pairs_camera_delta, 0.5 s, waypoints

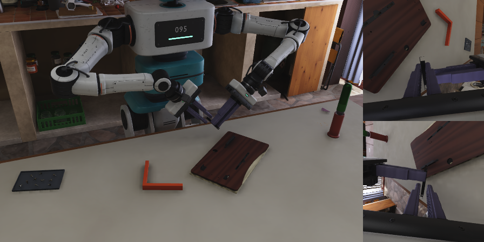R 94 -13 1284, 63 46 63, -66 75 10, 17. L 131 7 1279, -66 75 11, -63 -46 -63, 11. Base. Camera 774, 2 -85 -52

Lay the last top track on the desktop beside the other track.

R: position x=+14 y=+10 z=+15 rotation rx=+0.1 ry=+0.0 rz=+0.1 | L: grip=-2
